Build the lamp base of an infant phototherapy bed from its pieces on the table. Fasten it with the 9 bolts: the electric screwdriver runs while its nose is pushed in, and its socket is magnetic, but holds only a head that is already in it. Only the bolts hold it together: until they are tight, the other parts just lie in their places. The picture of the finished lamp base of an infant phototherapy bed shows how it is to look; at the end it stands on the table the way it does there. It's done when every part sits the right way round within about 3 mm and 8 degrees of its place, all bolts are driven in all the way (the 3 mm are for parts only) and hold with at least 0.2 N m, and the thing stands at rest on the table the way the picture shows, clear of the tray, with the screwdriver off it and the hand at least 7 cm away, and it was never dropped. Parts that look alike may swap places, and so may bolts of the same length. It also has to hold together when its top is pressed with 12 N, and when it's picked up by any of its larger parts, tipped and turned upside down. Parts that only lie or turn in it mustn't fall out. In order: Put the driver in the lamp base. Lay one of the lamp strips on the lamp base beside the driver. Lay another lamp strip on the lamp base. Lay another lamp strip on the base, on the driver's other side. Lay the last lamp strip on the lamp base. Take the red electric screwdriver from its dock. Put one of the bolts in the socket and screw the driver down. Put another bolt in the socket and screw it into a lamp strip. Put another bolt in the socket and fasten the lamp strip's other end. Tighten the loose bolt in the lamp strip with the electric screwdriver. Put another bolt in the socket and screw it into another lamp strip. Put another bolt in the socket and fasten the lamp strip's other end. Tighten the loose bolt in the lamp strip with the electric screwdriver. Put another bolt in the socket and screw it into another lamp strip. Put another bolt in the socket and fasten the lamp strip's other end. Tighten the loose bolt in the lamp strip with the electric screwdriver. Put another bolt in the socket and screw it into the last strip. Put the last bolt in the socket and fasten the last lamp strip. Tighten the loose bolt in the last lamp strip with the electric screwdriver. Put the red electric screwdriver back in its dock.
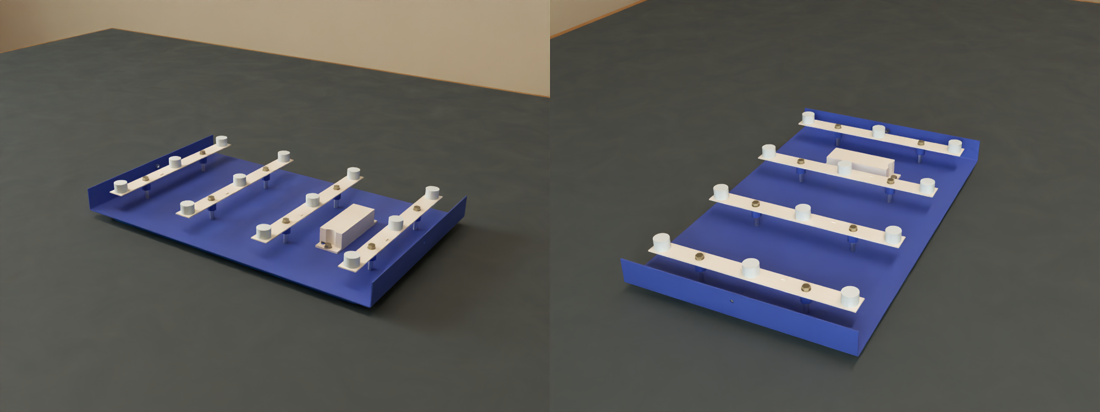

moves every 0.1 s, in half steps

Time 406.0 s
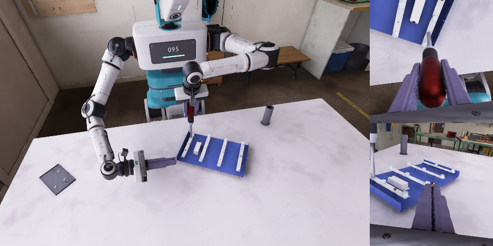C543 R485681386596514525525500403002e392648435 L502657433497596528401501483034e576591438

hold
hold
hold
hold
hold
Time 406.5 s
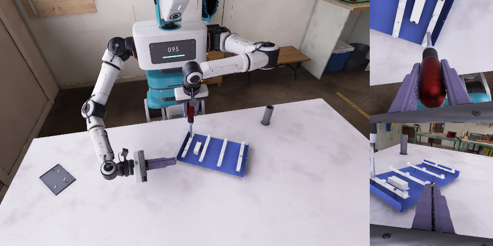C543 R485681386596514525525500403002e392648435 L502657433497596527401501483034e576591438

hold
hold
hold
hold
L500504497
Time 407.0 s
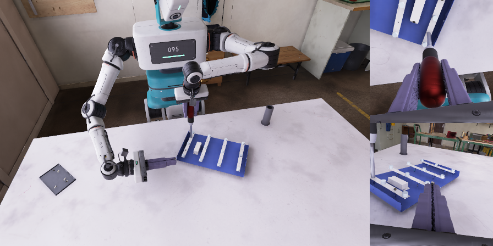C543 R485681386596514525525500403002e392648435 L502657433497596527402501483034e576591438

L502500499
L501496502
L501496502
L500496503
hold
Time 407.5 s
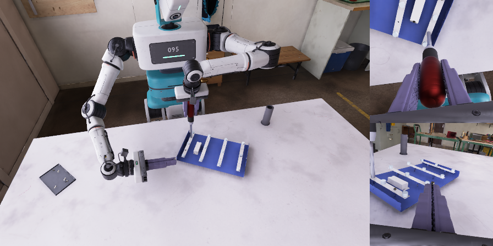C543 R485682386596514525525500403002e392648435 L502657433496596526401501483034e576590439

hold
hold
hold
R500500500
hold
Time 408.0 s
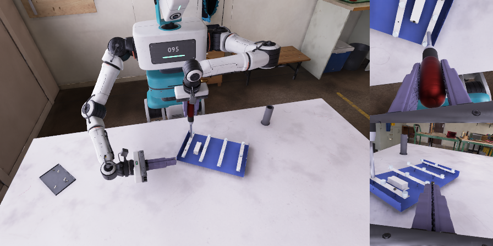C543 R485682386596514525525500403002e392648435 L502657433496597526401501483034e576590439

hold
hold
hold
hold
hold
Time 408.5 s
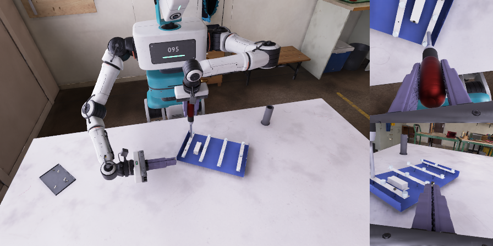C543 R485681386596514525525500403002e392648435 L502656433497597526401501483034e576590439

hold
hold
R500500500 L500496500
L500492500
L499486496500498500500
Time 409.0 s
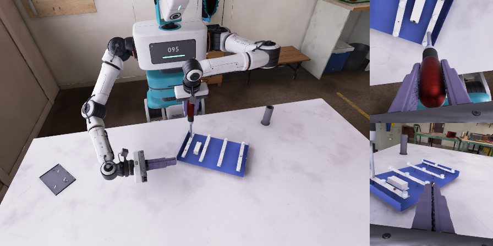C543 R485682386596514525525500403002e392648435 L502656433496596526401501483034e576590439

L497482487500494500500
L491478471500490500500
L481480448500482500500
L472484431500476500500
L471492427500474500500
